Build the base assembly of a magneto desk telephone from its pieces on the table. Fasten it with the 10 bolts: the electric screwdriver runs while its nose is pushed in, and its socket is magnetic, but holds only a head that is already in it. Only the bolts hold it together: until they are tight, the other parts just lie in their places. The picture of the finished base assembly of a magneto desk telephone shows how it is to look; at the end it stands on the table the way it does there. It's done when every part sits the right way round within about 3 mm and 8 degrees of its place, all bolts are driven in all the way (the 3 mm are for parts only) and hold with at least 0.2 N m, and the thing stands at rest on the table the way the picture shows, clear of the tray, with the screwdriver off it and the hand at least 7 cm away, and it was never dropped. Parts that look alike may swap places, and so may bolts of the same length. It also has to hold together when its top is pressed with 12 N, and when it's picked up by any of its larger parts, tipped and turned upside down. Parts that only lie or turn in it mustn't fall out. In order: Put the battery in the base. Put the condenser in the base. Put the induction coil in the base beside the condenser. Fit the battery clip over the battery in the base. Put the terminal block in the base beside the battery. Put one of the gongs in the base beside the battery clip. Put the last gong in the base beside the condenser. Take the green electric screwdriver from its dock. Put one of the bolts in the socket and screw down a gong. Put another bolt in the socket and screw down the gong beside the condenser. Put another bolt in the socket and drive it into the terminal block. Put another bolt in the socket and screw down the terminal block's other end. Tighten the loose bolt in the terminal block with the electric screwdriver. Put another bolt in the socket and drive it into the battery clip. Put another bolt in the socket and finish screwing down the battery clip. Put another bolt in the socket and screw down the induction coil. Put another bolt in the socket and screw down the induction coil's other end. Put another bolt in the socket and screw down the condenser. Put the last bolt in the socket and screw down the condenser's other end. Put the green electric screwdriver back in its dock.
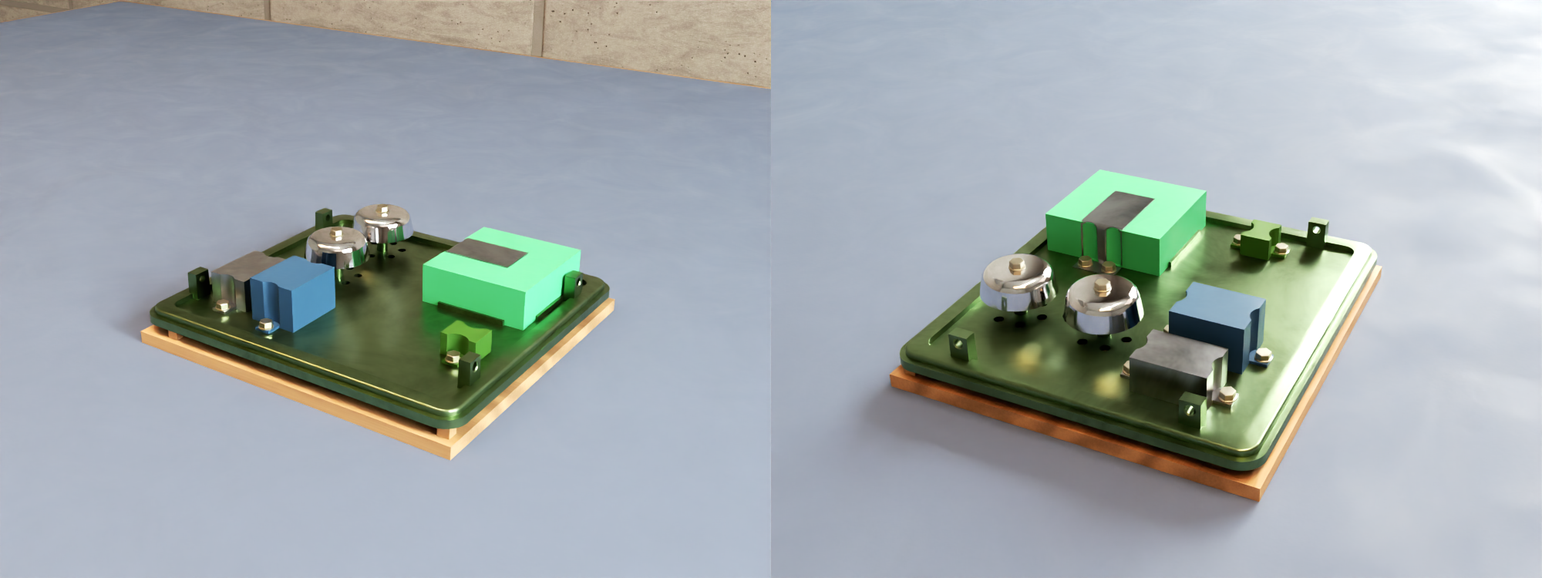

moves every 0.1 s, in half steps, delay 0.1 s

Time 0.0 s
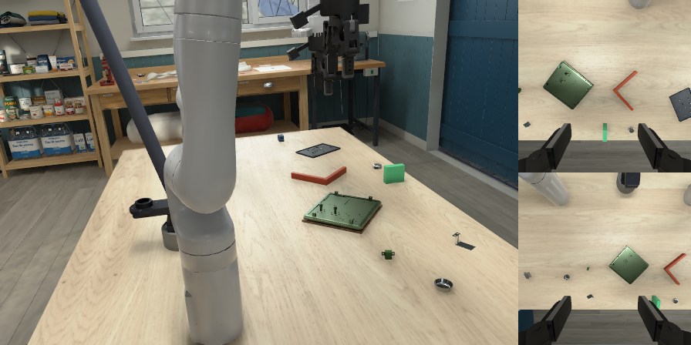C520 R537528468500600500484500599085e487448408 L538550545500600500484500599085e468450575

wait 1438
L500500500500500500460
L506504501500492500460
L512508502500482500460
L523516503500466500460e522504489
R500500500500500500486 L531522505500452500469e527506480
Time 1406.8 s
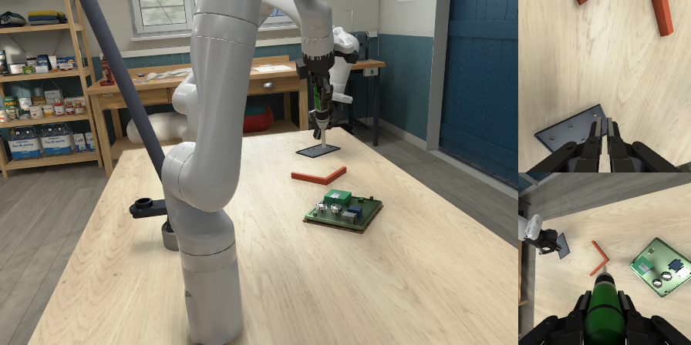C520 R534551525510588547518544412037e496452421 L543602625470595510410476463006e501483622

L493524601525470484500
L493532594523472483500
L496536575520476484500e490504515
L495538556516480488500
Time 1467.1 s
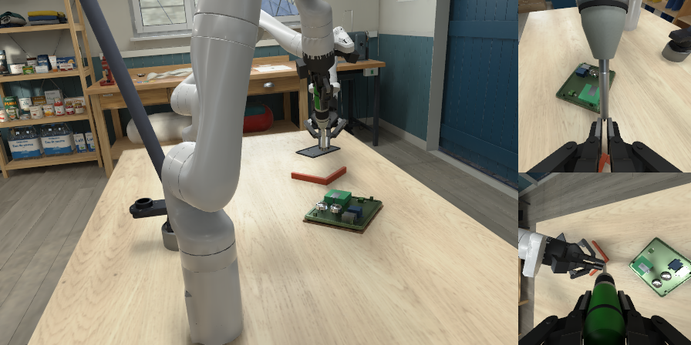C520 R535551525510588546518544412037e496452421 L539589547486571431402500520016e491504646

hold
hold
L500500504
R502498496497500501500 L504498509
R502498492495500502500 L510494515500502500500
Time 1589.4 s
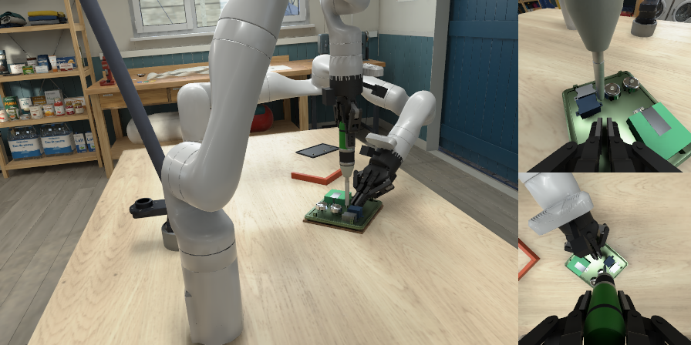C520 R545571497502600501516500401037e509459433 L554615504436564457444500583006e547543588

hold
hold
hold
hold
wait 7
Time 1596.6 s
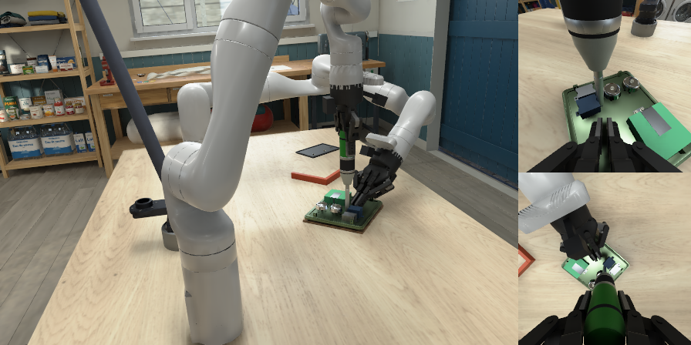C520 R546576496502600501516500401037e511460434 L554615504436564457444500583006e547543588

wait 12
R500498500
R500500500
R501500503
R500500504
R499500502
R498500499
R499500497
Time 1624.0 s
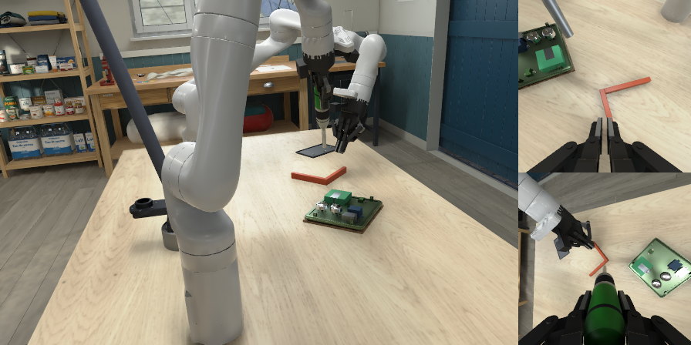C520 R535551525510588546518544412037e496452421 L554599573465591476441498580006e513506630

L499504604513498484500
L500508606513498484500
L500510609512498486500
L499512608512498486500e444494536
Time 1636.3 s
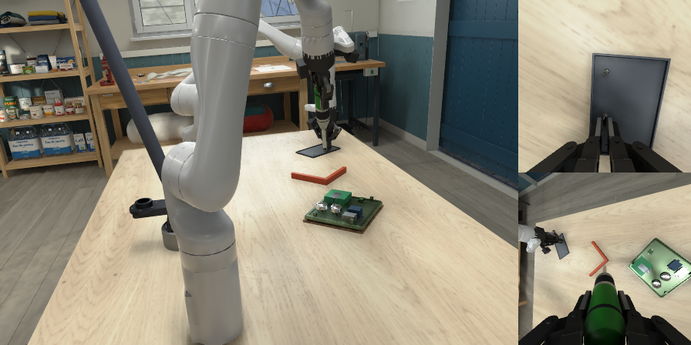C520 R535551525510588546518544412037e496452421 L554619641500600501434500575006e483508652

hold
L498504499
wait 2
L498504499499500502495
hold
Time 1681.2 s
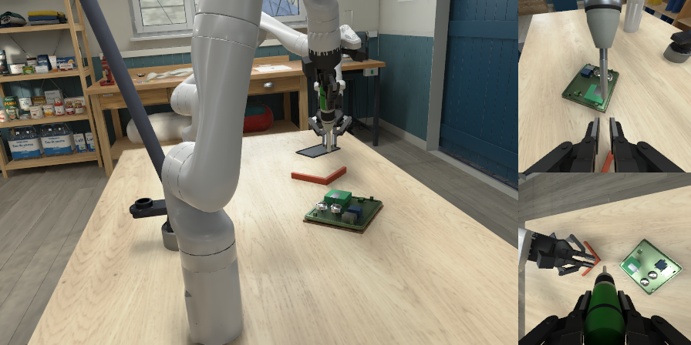C520 R538551518509592539517537409037e497452420 L544587547486570430402500520014e494507646

R544518422472500505500 L538526409
R542526425472500505500 L534532403496498500500
R540538430472500505500e541518517 L530536398496500500500
R537550440475500505500 L530542402496500500500
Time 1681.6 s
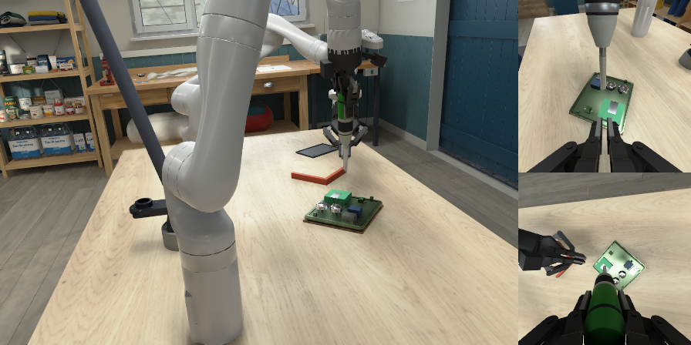C520 R547555502505598520517519403037e502454422 L552592529486568428402500520006e509512638

R528556456478500504500 L527546408496498500500
R521550470482502504500 L522552421496498500500
R512542486487500502500 L515554438
R507532495493500501500 L509552457498498499500
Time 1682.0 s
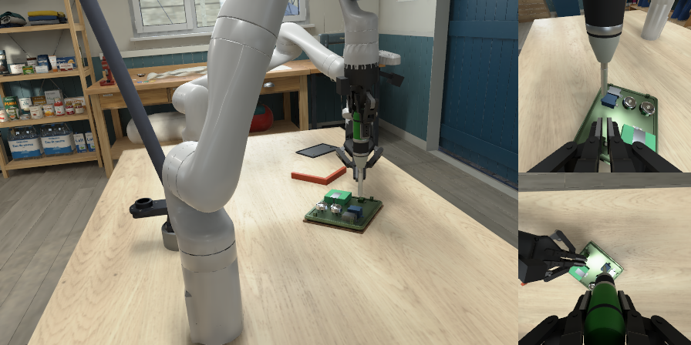C520 R553566492502600504516504401037e511458428 L557602510485566426402500520006e524520627

R502518501 L503548477498498499500
R499510497 L501542489
R499502497500500500500 L501532498
R500498500 L500524500
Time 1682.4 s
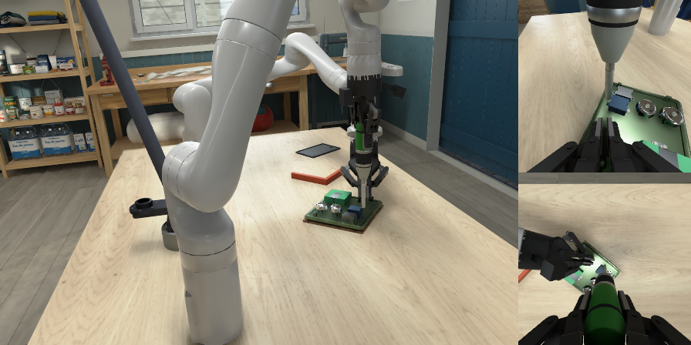C520 R554571491501600501516500401037e513460430 L558613503485565425402500519006e530529623

L499516502
L499512502
L499508502500500500500
hold
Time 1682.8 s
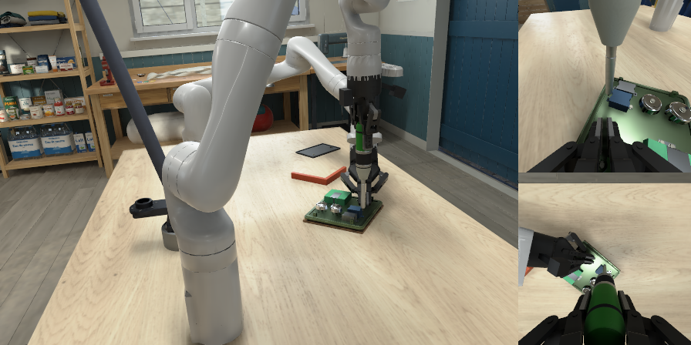C520 R554571491502600501516500401037e513460430 L558615503486565425402500519006e530531623

hold
hold
hold
hold
hold
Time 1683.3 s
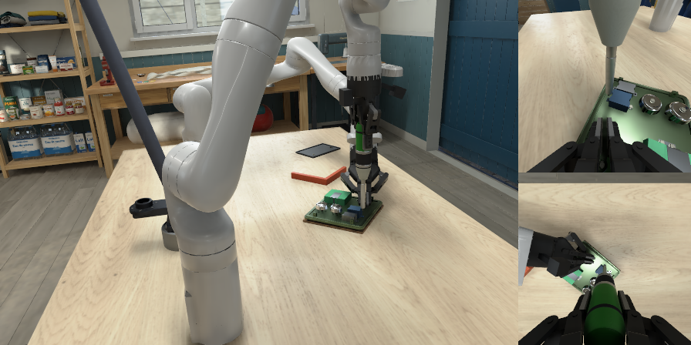C520 R554571491501600501516500401037e513460430 L558615503486564425402500519006e530531623

hold
hold
hold
hold
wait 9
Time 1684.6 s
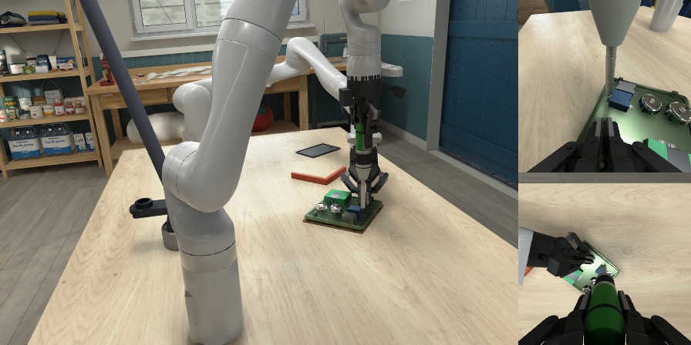C520 R554571491501600501516500401037e513460430 L558615503486564425402500519006e530531623

hold
hold
hold
hold
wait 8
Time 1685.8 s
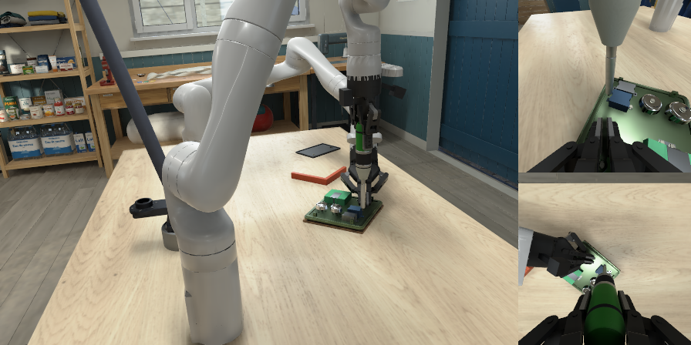C520 R554571491501600501516500401037e513460430 L558615503486564425402500519006e530531623

hold
hold
hold
hold
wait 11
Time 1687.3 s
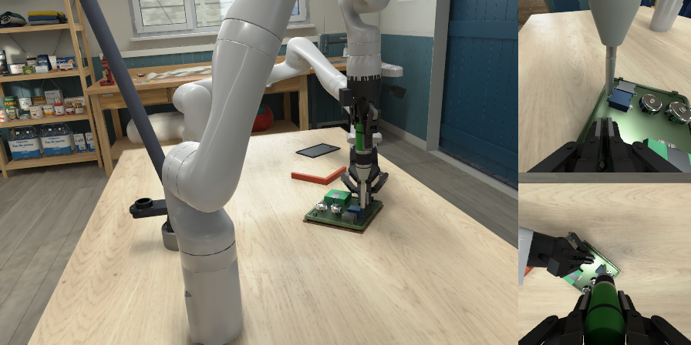C520 R554571491501600501516500401037e513460430 L558615503486564425402500519006e530531623

hold
hold
hold
hold
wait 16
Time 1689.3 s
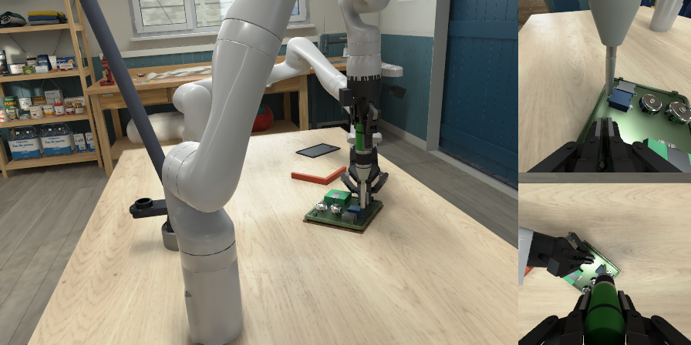C520 R554571491501600501516500401037e513460430 L558615503486564425402500519006e530531623

hold
hold
hold
hold
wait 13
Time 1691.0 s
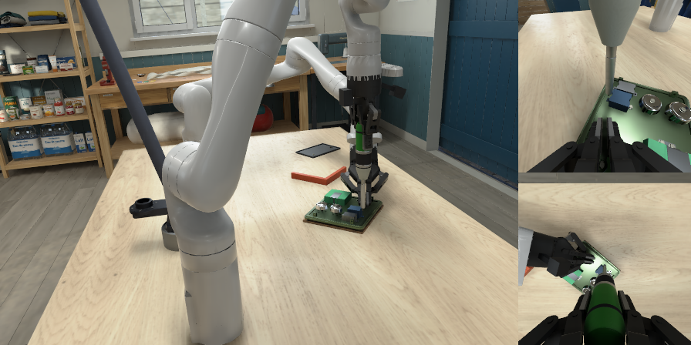C520 R554571491501600501516500401037e513460430 L558615503486564425402500519006e530531623

hold
hold
hold
hold
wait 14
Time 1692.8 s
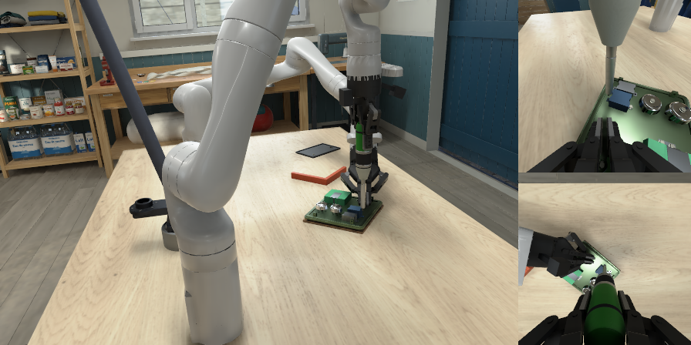C520 R554571491501600501516500401037e513460430 L558615503486564425402500519006e530531623

hold
hold
hold
hold
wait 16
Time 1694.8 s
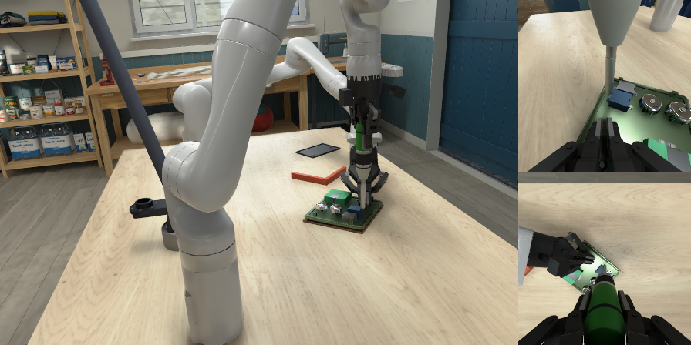C520 R554571491501600501516500401037e513460430 L558615503486564425402500519006e530531623

hold
hold
hold
hold
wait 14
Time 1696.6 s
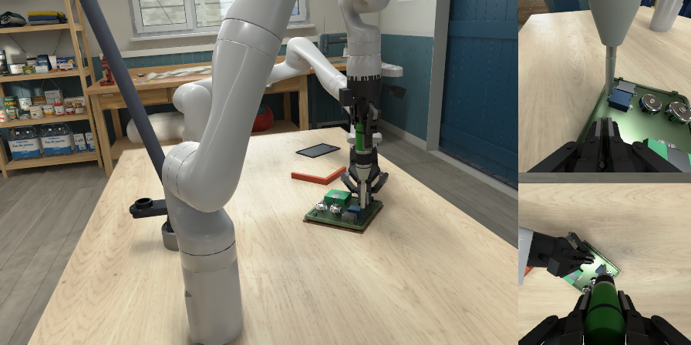C520 R554571491501600501516500401037e513460430 L558615503486564425402500519006e530531623

hold
hold
hold
hold
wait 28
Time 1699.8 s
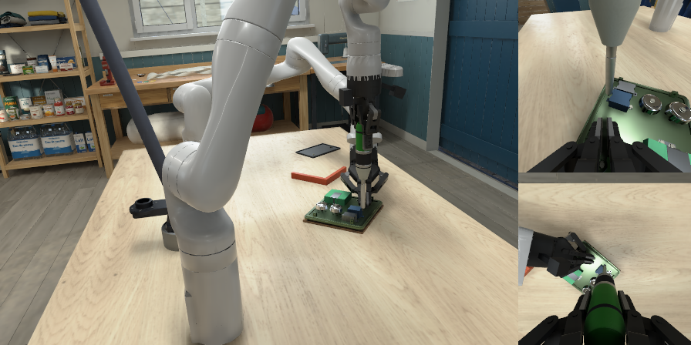C520 R554571491501600501516500401037e513460430 L558615503486564425402500519006e530531623

hold
hold
hold
hold
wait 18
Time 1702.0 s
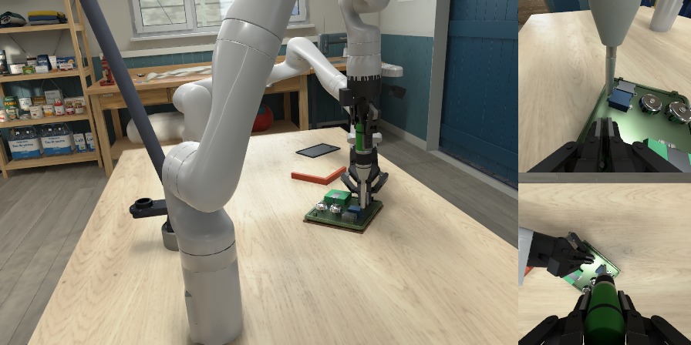C520 R554571491501600501516500401037e513460430 L558615503486564425402500519006e530531623

hold
hold
hold
hold
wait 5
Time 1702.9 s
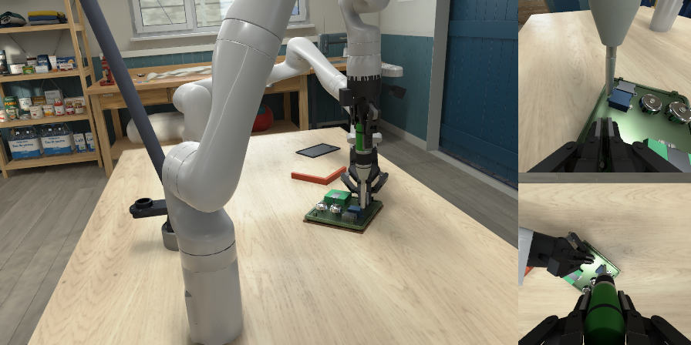C520 R554571491501600501516500401037e513460430 L558615503486564425402500519006e530531623

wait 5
R500498500
R500500500
R501502498
R501502498
R500504500
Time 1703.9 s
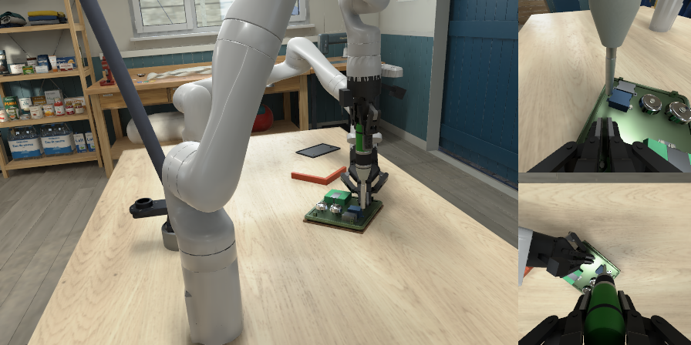C520 R554571491501600501516500401037e513460430 L558615503486564425402500519006e530531623

R499506502
R497510501
R498508499
R498508499
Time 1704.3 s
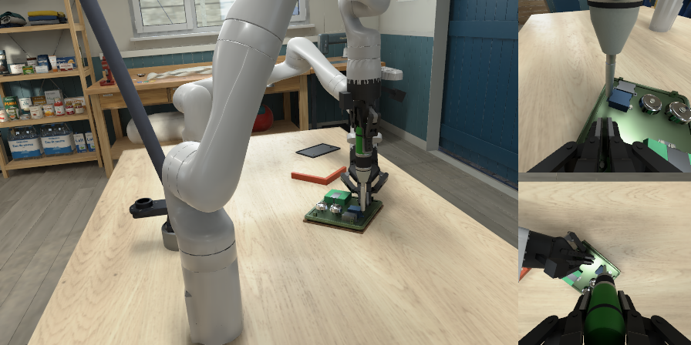C520 R554573491502600501516500401037e513460431 L558615503486564425402500519006e530531623

R500506500
R502504501
R502502501
R500502500
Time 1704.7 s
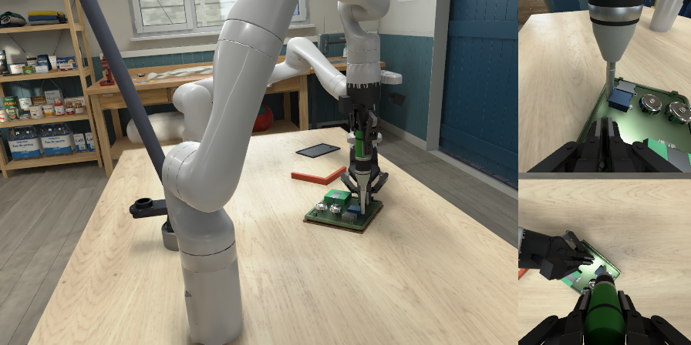C520 R554575491502600501516500401037e514461431 L558615503486564425402500519006e530531623

hold
R500500500
hold
hold
hold
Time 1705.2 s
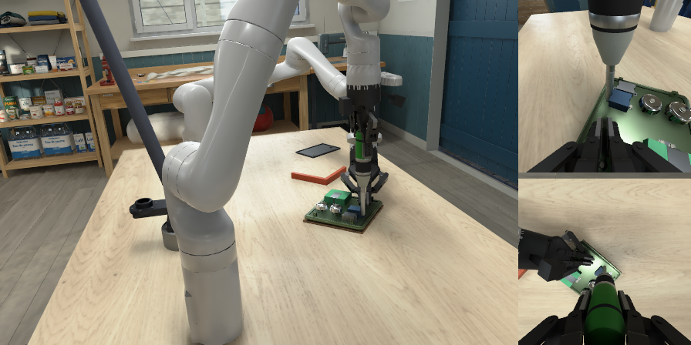C520 R554576491501600501516500401037e514461432 L558615503486564425402500519006e530531623

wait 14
R499500502
hold
R500500504
R499500502
R501500498
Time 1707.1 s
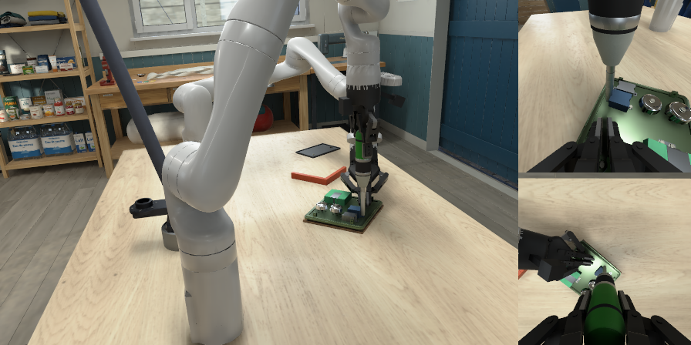C520 R554576491502600500516500401037e514461432 L558615503486564425402500519006e530531623

R499500497
hold
hold
hold
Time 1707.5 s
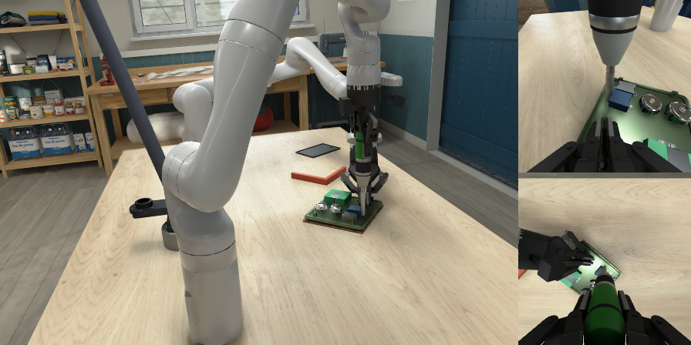C520 R554576491502600501516500401037e514461432 L558615503486564425402500519006e530531623

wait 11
R500502500
R500506500
R500510500
hold
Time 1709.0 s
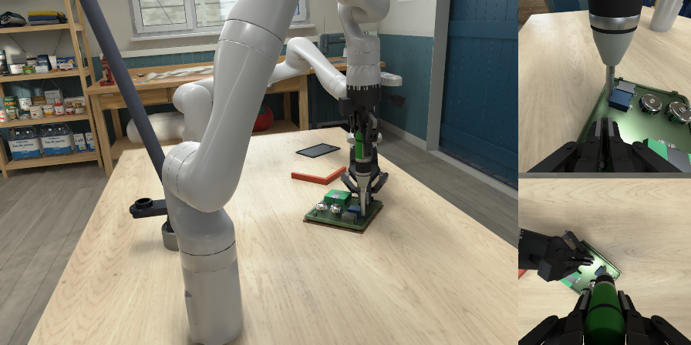C520 R554576491502600500516500401037e514461432 L558615503486564425402500519006e530531623

hold
R500508500
hold
hold
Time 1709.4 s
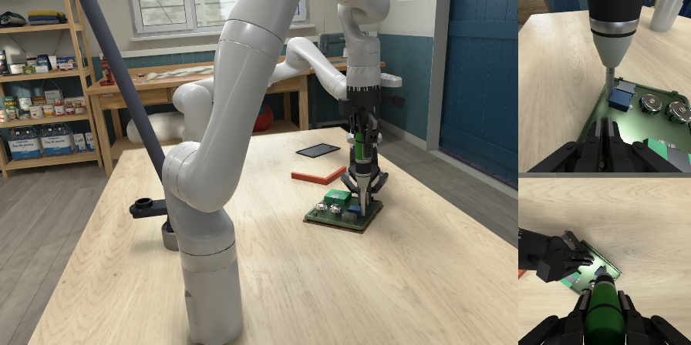C520 R554577491501600500516500401037e515461432 L558615503486564425402500519006e530531623

hold
hold
R500508500
hold
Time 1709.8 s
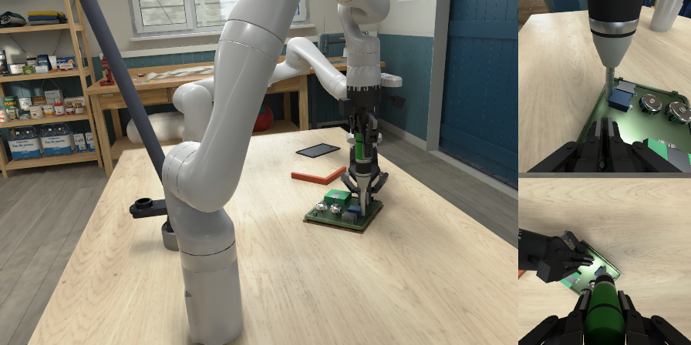C520 R554577491502600500516500401037e515461432 L558615503486564425402500519006e530531623

hold
R498508499
R498508499
R498510499
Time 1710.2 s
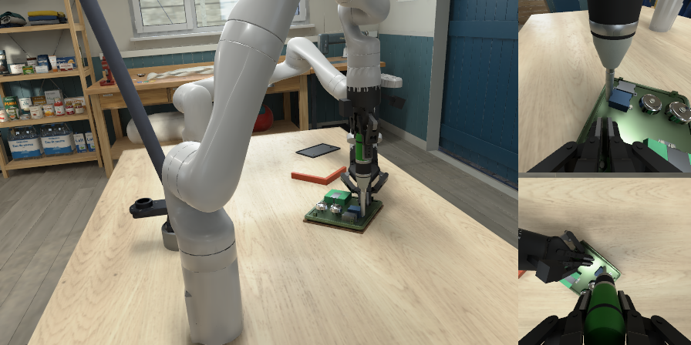C520 R554577491502600500516500401037e515461432 L558615503486564425402500519006e530531623

hold
hold
R500508500
hold
